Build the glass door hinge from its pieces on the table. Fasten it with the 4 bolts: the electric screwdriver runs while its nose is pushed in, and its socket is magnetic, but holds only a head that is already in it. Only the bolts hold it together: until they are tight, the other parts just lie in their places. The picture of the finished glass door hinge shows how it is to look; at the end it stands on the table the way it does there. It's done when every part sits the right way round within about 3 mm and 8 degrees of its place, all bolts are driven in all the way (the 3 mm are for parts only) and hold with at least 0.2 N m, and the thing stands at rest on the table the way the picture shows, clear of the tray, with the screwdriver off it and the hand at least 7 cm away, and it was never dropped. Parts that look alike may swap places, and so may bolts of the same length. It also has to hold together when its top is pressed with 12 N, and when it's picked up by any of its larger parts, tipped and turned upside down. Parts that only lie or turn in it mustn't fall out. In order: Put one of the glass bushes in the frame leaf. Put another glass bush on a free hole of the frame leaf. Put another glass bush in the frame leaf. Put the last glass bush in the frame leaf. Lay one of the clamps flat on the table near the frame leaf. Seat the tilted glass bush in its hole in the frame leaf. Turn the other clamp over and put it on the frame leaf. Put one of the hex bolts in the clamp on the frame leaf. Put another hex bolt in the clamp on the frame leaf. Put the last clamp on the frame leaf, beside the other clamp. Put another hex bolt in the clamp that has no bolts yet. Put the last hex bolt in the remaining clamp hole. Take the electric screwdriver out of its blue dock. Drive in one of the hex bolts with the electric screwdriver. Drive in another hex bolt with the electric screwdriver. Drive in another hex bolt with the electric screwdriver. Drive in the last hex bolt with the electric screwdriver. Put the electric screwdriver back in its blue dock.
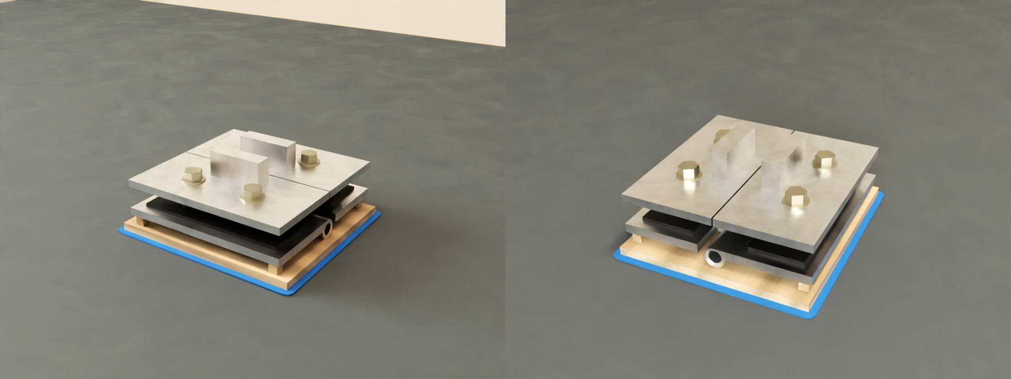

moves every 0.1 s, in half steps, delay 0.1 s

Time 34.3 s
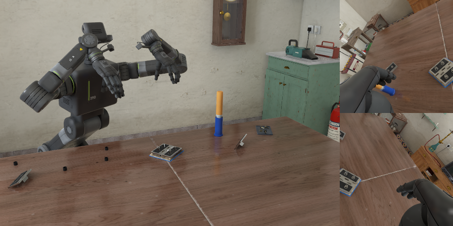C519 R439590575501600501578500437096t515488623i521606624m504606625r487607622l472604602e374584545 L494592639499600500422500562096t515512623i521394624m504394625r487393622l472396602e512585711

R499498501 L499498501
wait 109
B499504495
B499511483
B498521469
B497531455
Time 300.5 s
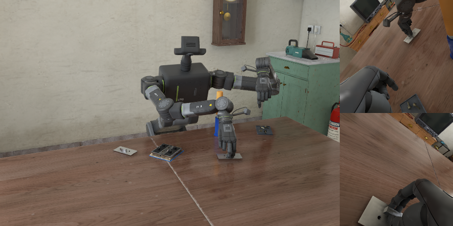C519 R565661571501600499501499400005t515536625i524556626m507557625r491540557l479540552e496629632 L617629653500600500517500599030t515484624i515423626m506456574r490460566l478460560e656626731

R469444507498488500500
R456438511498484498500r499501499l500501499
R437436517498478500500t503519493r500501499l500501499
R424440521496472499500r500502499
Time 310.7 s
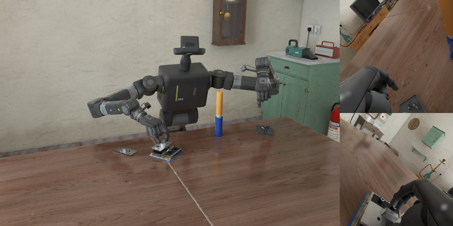C519 R491652591534592479576460449027t515525625i524567625m507566625r490540566l479539560e402635665 L617629653500600500517500599030t515484624i515423626m506456574r490460566l478460560e656626731

R504480499513500520500
R504480499518500527500
R504480499521500532500
R506480499521500534500
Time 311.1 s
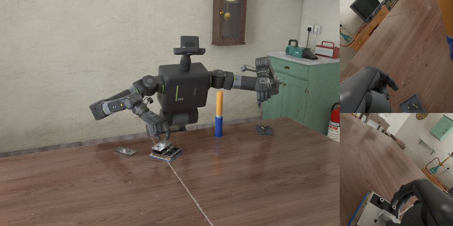C519 R491650591522597487580475446029t515525624i524569625m507569625r490540566l479539560e407636658 L617629653500600500517500599030t515484624i515423626m506456574r490460566l478460560e656626731

R506482499521500534500
R504484499519500531500
R503488496516500525500
R502492498509500518500
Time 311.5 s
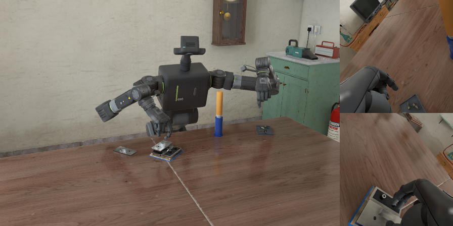C519 R491647591499600502583502444030t515524624i524569625m507569625r490540566l479539560e419633646 L617629653500600500517500599030t515484624i515423626m506456574r490460566l478460560e656626731

R500494500505500509500
hold
hold
hold
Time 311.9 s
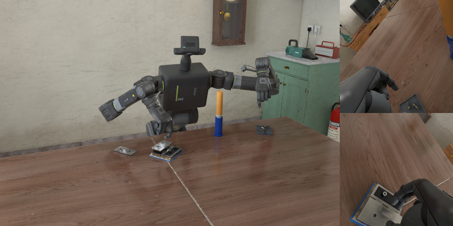C519 R491646591491599507583511445030t515524624i524569625m507569625r490540566l479539560e423631642 L617629653500600500517500599030t515484624i515423626m506456574r490460566l478460560e656626731

hold
hold
hold
hold
hold
hold
hold
hold
R500498502
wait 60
R497488504 L496490501
R497474506498500500500e503482507 L495476503e494484497
R497458504e506466511 L495460503e490468500
R497446504e512452514 L497446506498500500500e489452508
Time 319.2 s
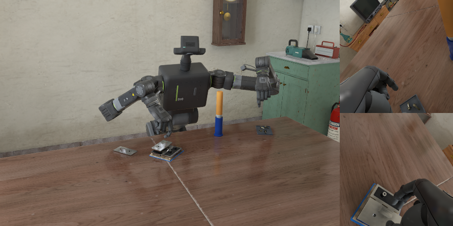C519 R491642591492599507583511445030t515524624i524569625m507569625r490540566l479539560e423628643 L616626653500600500517500598030t515484624i515423626m506456574r490460566l478460560e655623731

R497444504500500500500e514448514 L499444506e487448508
R500436502e516438517 L500438502e485440508
R500432500e517430519 L500432500e483432508
R500428500e519426521 L500428500e480428509
